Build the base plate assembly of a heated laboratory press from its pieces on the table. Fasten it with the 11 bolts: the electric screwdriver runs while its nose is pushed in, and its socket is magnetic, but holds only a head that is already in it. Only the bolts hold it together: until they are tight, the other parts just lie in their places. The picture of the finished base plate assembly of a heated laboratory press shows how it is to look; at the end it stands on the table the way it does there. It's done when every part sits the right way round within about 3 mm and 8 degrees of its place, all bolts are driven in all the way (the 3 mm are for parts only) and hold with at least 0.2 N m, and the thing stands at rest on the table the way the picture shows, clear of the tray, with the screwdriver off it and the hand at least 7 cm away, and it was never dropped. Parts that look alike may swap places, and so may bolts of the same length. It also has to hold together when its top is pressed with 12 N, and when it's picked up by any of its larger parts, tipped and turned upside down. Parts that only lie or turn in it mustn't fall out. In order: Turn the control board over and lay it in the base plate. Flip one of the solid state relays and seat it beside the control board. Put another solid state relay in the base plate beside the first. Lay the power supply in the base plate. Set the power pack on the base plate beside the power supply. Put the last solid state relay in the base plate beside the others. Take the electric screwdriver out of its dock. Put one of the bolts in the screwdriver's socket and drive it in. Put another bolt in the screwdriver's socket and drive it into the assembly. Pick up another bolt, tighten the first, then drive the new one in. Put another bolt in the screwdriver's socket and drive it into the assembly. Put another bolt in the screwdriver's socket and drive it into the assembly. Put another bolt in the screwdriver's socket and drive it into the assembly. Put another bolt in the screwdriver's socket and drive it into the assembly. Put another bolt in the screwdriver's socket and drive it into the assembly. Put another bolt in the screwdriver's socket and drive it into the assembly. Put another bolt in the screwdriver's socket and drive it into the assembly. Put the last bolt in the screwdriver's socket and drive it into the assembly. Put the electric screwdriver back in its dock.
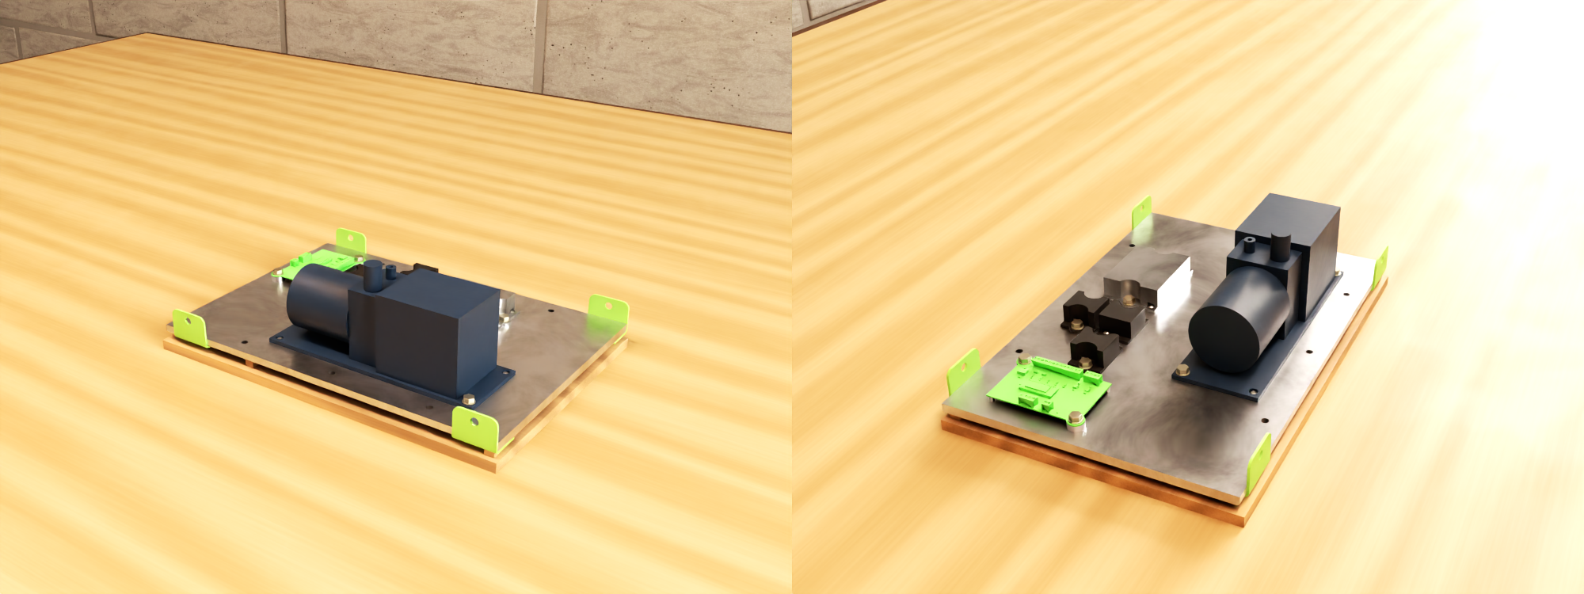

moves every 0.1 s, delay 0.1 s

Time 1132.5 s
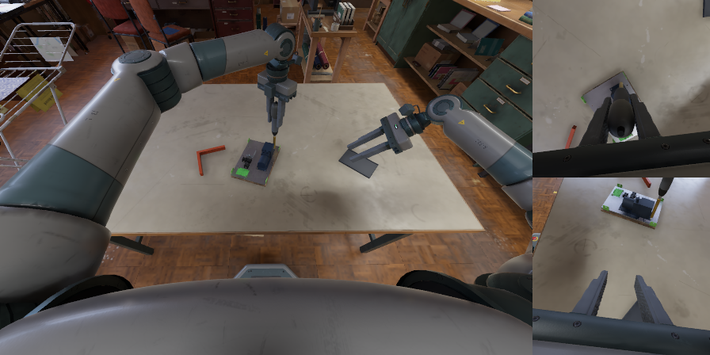C557 R583632366435576506508499600050e657587282 L511620394500600500576500435034e441553345 E499556

L498500498
hold
L499500499
L499500499
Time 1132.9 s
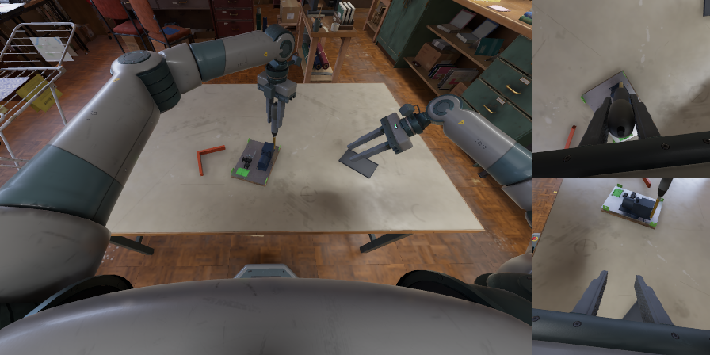C557 R583632366435576506508499600050e657587282 L511621394500600500576500435034e441553345 E499556

L499500498
L499500498
hold
hold
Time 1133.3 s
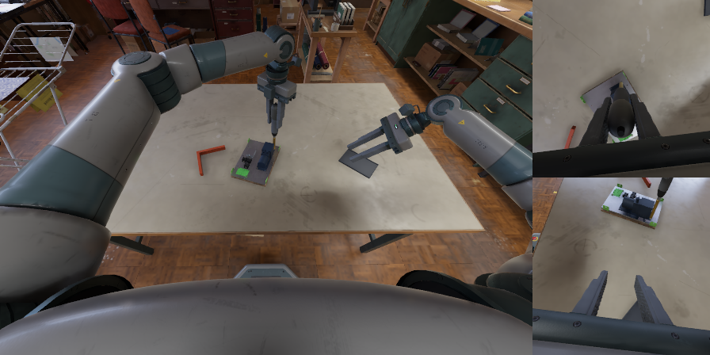C557 R583632366435576506508499600050e657587282 L511622394500600500576500435034e441554345 E499556

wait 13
L499498499
hold
L498499499
L498499499
hold
L500499498
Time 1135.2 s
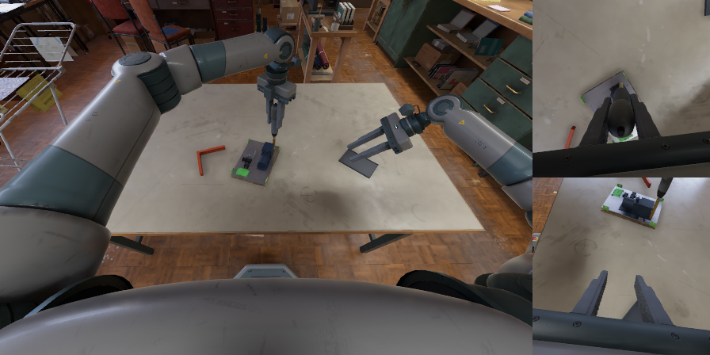C557 R583632366435576506508499600050e657587282 L511622394500600500576500435034e441554345 E499556

hold
L500499499
L499499499
L498499498
